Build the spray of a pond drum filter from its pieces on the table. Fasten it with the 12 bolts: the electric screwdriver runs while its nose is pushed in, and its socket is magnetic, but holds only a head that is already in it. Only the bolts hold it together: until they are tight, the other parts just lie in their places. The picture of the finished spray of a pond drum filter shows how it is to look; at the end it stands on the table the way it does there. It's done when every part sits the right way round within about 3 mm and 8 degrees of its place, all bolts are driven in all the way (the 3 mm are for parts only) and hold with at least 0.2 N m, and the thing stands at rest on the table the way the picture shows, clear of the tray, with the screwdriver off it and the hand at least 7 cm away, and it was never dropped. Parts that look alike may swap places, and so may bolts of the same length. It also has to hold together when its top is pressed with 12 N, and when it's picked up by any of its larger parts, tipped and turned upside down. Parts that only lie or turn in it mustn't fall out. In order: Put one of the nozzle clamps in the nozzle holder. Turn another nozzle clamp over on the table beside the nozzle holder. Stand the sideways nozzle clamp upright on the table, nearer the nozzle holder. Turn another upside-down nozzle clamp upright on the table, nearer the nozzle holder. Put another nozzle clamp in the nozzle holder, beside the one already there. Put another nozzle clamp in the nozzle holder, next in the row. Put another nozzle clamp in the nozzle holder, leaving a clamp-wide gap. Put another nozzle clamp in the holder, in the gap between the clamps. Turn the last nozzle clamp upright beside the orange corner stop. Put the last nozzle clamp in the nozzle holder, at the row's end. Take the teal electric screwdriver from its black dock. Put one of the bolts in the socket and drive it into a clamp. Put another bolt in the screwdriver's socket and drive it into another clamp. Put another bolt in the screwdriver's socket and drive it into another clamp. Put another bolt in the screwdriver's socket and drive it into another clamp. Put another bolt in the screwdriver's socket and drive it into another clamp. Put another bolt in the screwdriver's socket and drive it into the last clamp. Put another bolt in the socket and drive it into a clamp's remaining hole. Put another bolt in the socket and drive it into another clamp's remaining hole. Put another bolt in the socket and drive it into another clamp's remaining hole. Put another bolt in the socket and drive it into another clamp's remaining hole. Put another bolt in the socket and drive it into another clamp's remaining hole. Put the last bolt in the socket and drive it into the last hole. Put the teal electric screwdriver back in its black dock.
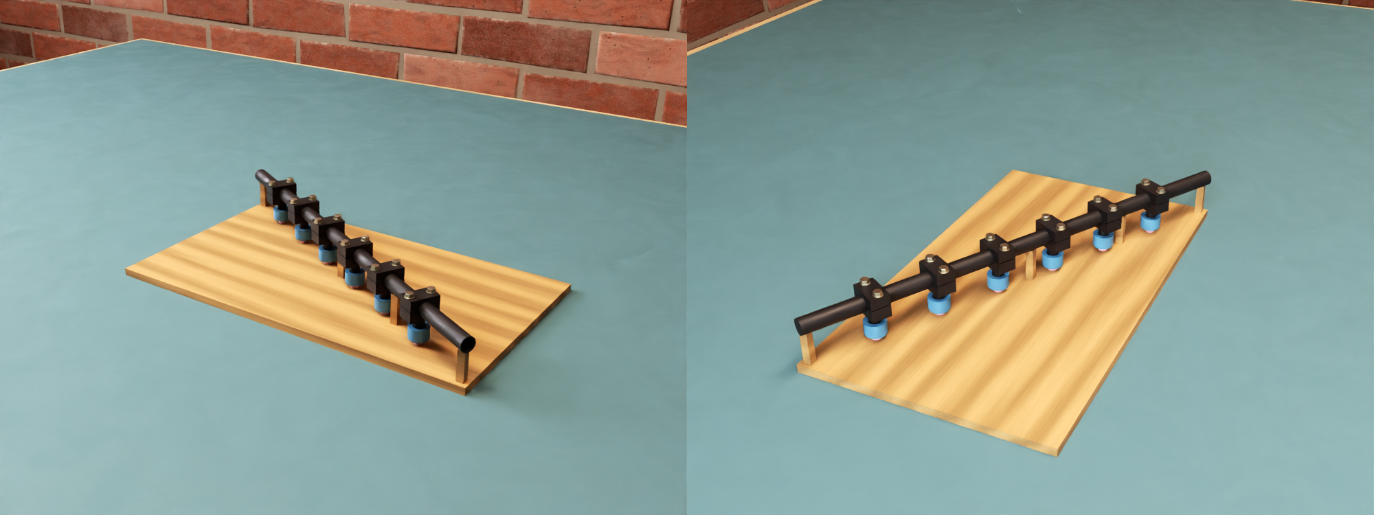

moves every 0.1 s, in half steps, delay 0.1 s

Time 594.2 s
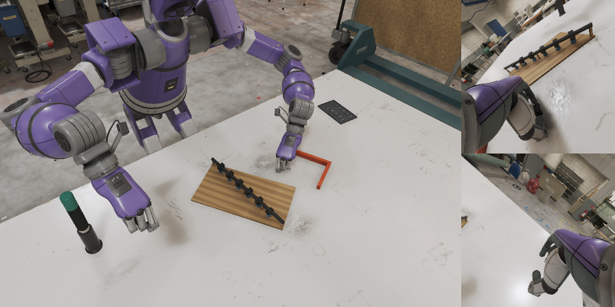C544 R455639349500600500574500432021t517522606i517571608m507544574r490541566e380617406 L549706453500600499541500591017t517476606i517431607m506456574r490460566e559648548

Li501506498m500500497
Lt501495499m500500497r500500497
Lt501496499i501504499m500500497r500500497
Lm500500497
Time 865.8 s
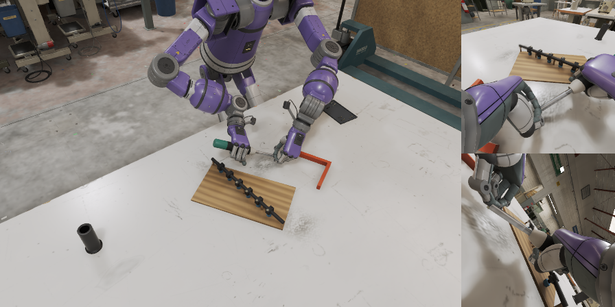C544 R508699449476581447532454417000t535564603i520537569m505536568r491534562e445634497 L543700460448583520503478598000t519460607i519447607m507455563r490457556e595642543

L513506502
L515506502
L515506502
L509504501
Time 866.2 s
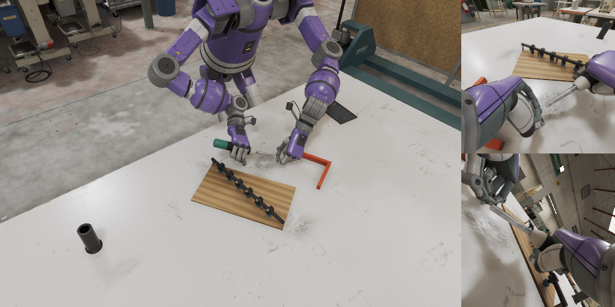C544 R508699449476581447531454417000t535564603i520537569m505536568r491534562e445634497 L546701461448583520503478598000t519460607i520447607m507455563r490457556e596642544

hold
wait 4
R498496501
R494494500
R485488498 L500500500499500496500
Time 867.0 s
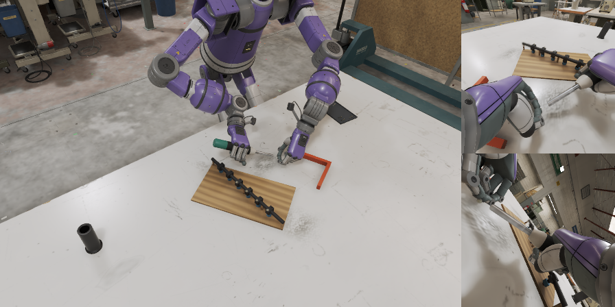C544 R507698449476581447531454417000t535564603i520537569m505536568r491534562e445634497 L546702461449583520503478598000t519460607i520447607m507455563r490457556e597643544

R476482497 L500498500496500495500
R470468497 L500498500493502490500e512486498
R465456496 L501498502490502482500
R467452495 L501498502487502477500
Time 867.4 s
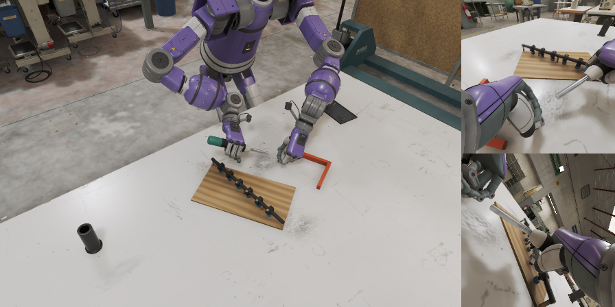C544 R502694448476581447531454417000t535564603i520537569m506536568r491534562e440630499 L546702460454587517503482598000t519460607i520447607m507455563r490457556e598641544

R472452496 L500498500485502473500
R480460498 L500498500483504472500
R487472498 L498500501485504471500
R494486500 L498504501486502475500
